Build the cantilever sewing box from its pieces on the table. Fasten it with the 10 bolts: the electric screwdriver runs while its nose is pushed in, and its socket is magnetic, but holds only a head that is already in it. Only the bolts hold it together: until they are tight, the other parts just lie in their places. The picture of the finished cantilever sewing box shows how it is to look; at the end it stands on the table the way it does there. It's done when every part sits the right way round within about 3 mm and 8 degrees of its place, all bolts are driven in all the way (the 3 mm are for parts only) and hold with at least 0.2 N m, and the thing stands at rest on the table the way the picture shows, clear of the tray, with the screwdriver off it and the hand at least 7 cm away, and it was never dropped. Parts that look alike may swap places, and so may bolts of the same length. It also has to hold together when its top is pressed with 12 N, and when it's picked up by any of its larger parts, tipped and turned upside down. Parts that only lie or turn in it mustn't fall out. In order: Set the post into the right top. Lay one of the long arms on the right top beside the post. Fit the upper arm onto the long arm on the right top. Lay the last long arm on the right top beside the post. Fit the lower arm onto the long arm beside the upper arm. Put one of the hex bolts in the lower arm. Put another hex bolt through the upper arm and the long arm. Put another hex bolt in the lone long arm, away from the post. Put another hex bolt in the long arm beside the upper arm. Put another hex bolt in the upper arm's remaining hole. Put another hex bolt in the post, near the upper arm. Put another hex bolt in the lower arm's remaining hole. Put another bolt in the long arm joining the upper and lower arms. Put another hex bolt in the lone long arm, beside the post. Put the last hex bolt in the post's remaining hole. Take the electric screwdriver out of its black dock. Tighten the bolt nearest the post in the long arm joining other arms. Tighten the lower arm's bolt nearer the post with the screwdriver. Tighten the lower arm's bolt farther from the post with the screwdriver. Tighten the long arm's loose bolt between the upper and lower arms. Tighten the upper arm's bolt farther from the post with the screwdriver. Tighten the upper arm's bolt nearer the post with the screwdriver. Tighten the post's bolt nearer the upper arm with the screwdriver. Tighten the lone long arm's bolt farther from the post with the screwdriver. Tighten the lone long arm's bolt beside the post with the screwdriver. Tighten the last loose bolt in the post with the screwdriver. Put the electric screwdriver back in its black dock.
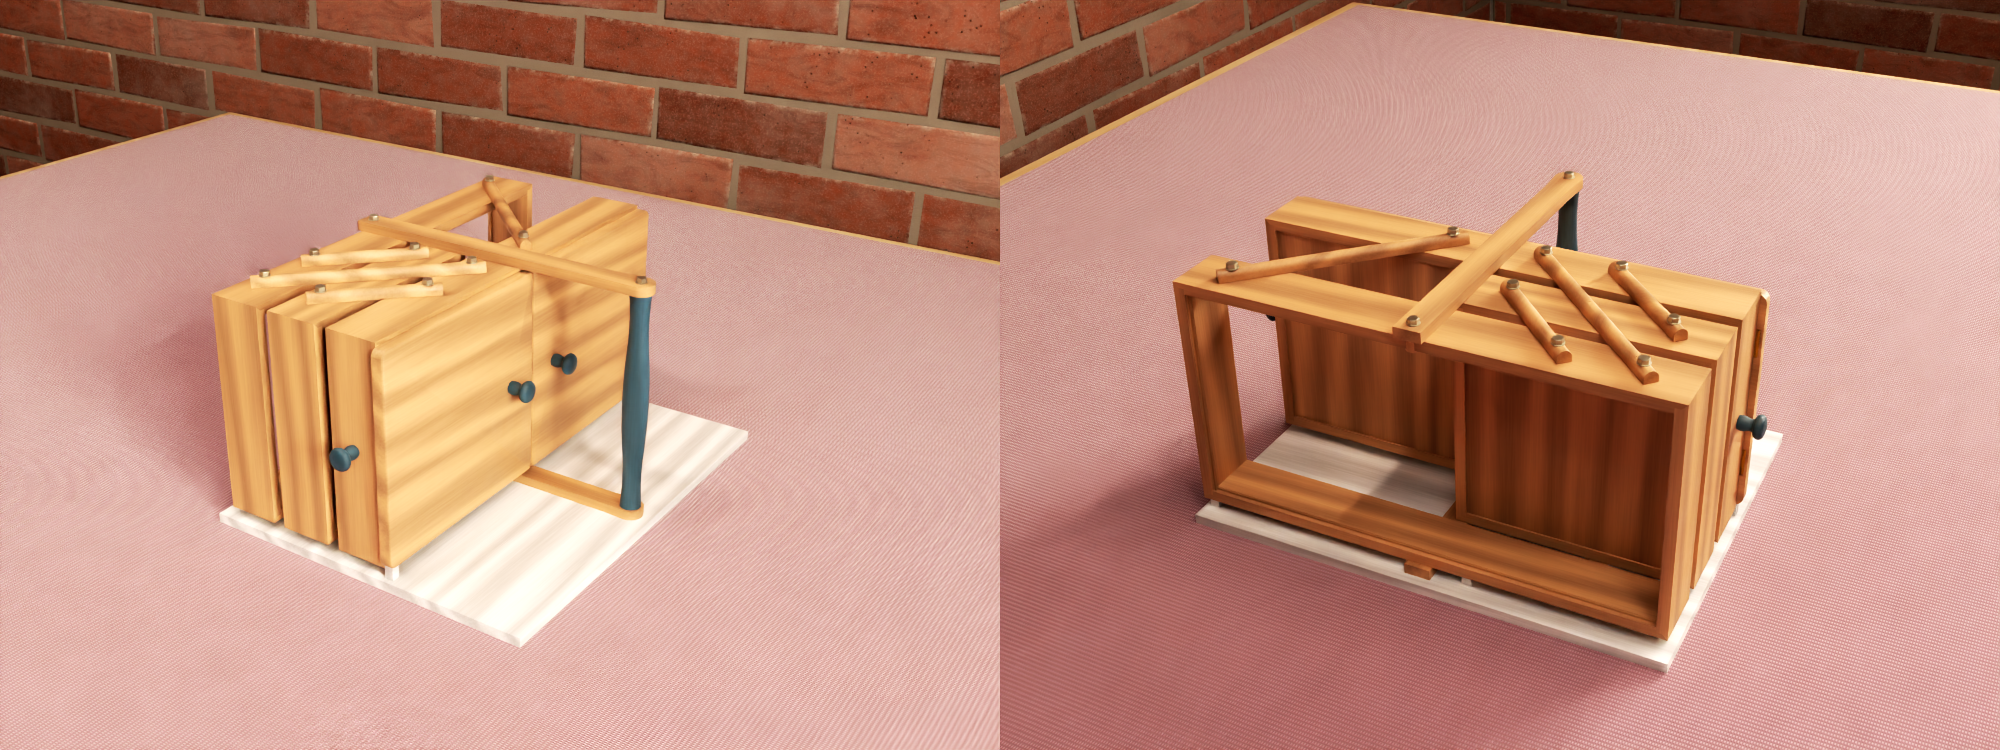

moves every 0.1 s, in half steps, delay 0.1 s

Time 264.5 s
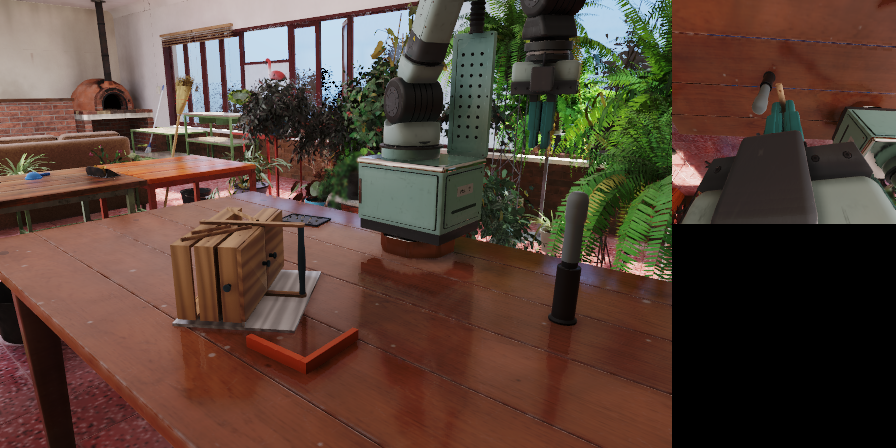C515 R581520449501600500414501550007e564425519

R391474486500510502500
R390478488500510502500
R390478490500510500500
R386478492500512500500
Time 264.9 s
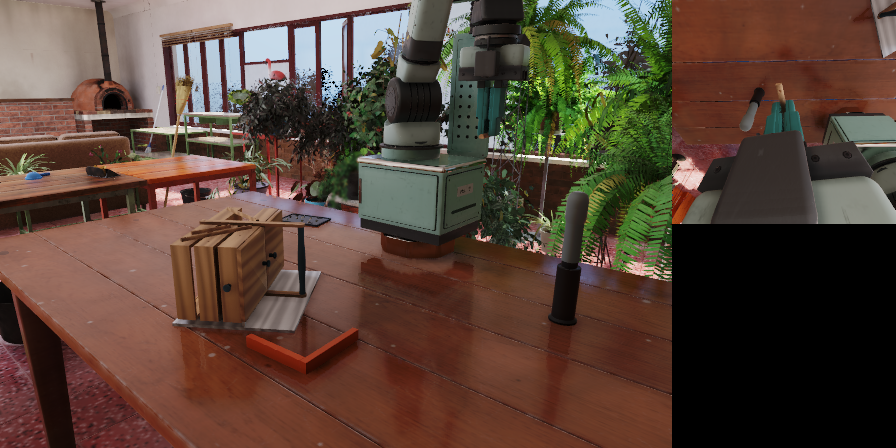C515 R558515446500600500418500557007e556423520

R388482494500512500500
R387488496500512500500
R387490498500510500500
R387492498500510502500
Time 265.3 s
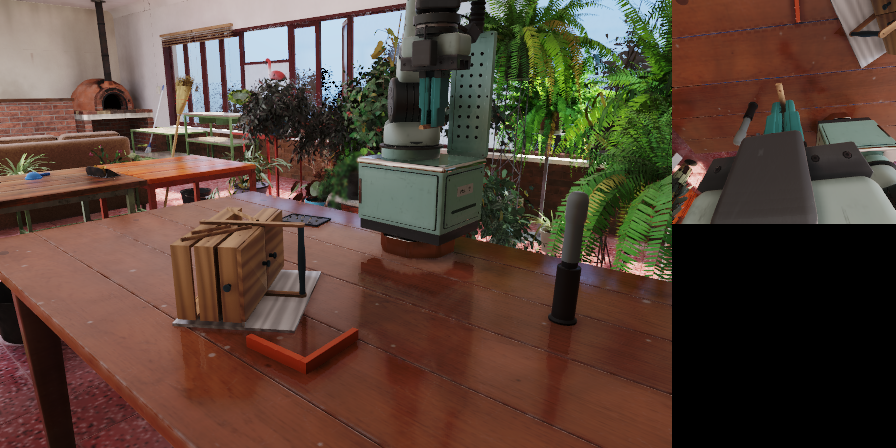C515 R535512445501600500422501563007e549423520

R389494500500510502500
R390498504500510500500
R387500508500510500500
R387504508500510500500
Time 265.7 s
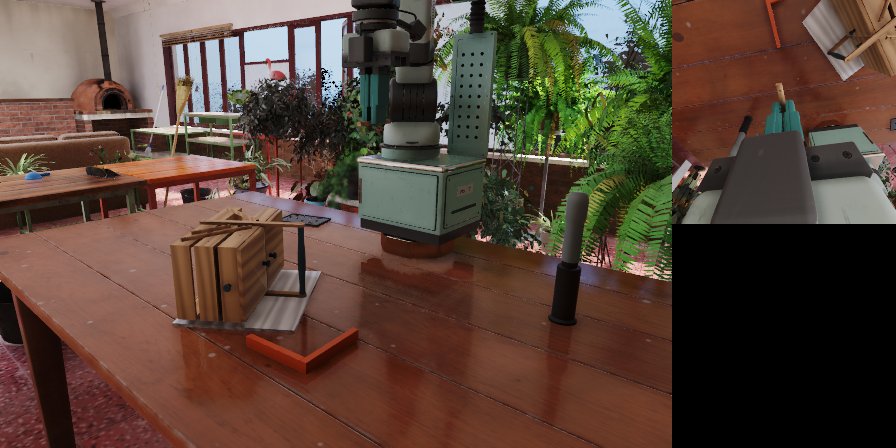C515 R512511445500600499427501568007e541425517

R389510510500510500500
R390516515500510500500
R390520519500510502500
R394524519500508502500
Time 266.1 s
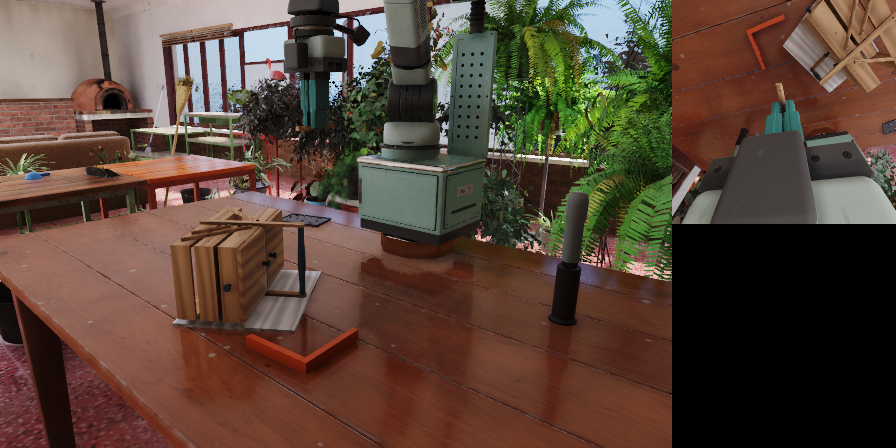C515 R489513447501600500432501573007e532429513

R395532522500508500500
R399540522500508500500
R403550525500508500500
R411560524500506502500
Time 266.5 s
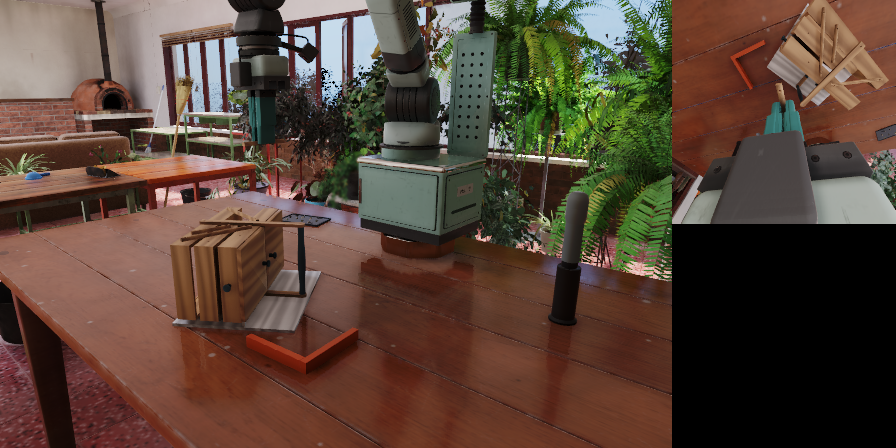C515 R468520452500600500436500577007e521435509

R421576524500506502500
R436588518
R453598513500504500500e462550474
R470600507
